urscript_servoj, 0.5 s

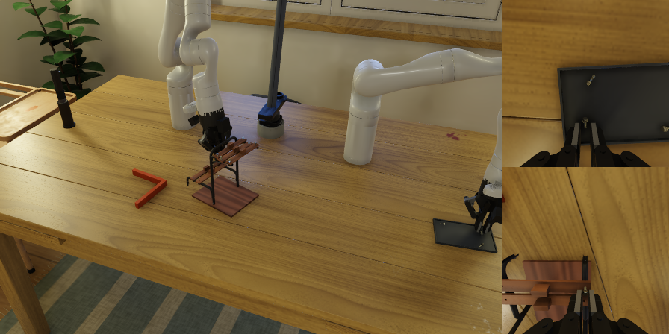R joints 58 25 22 125 -35 26 -116, 337 -50 97, 8 18 -98, -95 30 -2, 6. L joints 80 -75 99 108 78 77 -9, 309 703 28, 0 0 -100, 6 -100 0, 11. Camera 1344 449 814, -77 -30 -57, -36 93 -1
servoj([1.0164, 0.4449, 0.3862, 2.1746, -0.6136, 0.4511, -2.0163]) # right
rq_move(237) # right
servoj([1.3948, -1.3125, 1.7280, 1.8765, 1.3648, 1.3450, -0.1509]) # left
rq_move(223) # left

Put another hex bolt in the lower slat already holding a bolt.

servoj([1.0085, 0.4489, 0.3798, 2.1774, -0.6205, 0.4446, -2.0068]) # right
rq_move(255) # right
servoj([1.3947, -1.3131, 1.7295, 1.8786, 1.3663, 1.3433, -0.1528]) # left
rq_move(255) # left
